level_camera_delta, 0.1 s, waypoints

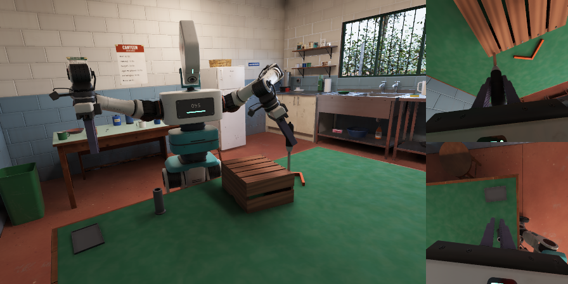R -432 228 814, 0 100 0, -32 0 95, 14. L 317 280 978, 50 87 3, -6 0 100, 31. Base. Camera 555, -1 26 96, 100 5 0

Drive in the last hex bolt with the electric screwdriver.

R501500500501498500500 L501507500500501500469 B500500500
